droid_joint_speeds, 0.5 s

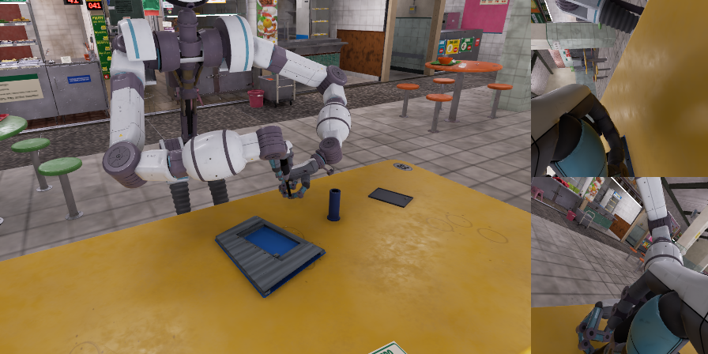R joints 68 16 -65 94 104 -80 -70, 480 187 937, -23 25 -94, -67 66 34, 21, tips 23 33 152, 34 70 154, 6 77 154. L joints 23 70 -43 112 132 -44 -167, 458 229 809, 59 -59 -55, 71 71 0, 0, tips 25 -51 133, 28 -67 135, 9 -55 81. Torso joints 517. Base. Camera 1529 -368 1458, -83 38 -42, 43 90 -3

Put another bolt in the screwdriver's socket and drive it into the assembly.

[0.00, -0.01, 0.00, -0.02, 0.00, 0.00, -0.02, 0.95, -0.005, 0.000, 0.001, -0.001, -0.003, -0.001, 0.000, 0.000, 0.000, 0.00, 0.00, 0.00, 0.00, 0.00, 0.00, 0.00, 1.00, 0.000, 0.000, 0.000, 0.000, 0.000, 0.000, 0.000, 0.000, 0.000, 0.000, 0.000, 0.000, 0.000]
